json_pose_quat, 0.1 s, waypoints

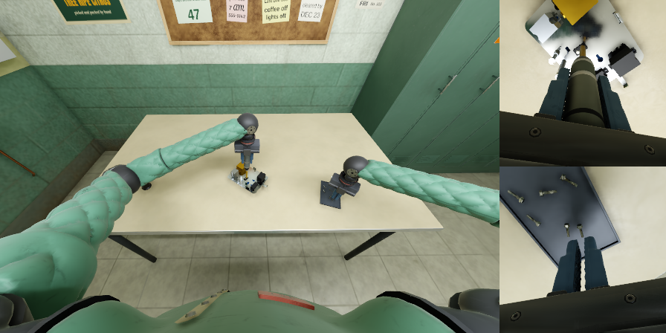R 567 -419 46, -1 1 -100, -58 -81 0, 6. L 711 4 150, 1 3 -100, 0 -100 -3, 30. Base. Head -1 47. Camera 142 -6 734, 67 -1 -74, -1 -100 0
{"right": {"position": [0.567, -0.419, 0.046], "rotation": [0.002, -0.952, 0.305, 0.005], "gripper": 0.006}, "left": {"position": [0.711, 0.004, 0.150], "rotation": [0.013, -1.000, 0.002, -0.003], "gripper": 0.030}, "base": [0.000, 0.000, 0.000], "head": [-0.011, 0.825]}

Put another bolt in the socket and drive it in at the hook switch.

{"right": {"gripper": 0.008}, "left": {"position": [0.711, 0.009, 0.144], "rotation": [0.000, -1.000, -0.001, 0.000], "gripper": 0.000}, "head": [-0.020, 0.830]}
